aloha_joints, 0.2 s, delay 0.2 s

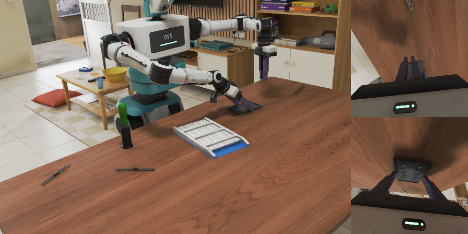R joints 77 -2 -106 87 -117 30 20, 384 256 21, 10 70 -71, -99 14 0, 96. L joints 75 79 -69 112 89 -96 -67, 389 401 128, 0 0 -100, 99 -17 0, 12. Torso joints 303. Base. Camera 1553 -1097 722, -73 57 -39, 64 77 -7
[1.304, 1.383, -1.207, 1.956, 1.561, -1.683, -1.176, 0.09, 1.347, -0.034, -1.856, 1.512, -2.035, 0.526, 0.341, 0.75, 0.303, 0.000, 0.000, 0.000]

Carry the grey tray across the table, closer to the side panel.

[1.304, 1.384, -1.207, 1.958, 1.561, -1.683, -1.175, 0.09, 1.337, -0.032, -1.858, 1.511, -2.048, 0.519, 0.343, 0.67, 0.303, 0.000, 0.000, 0.000]
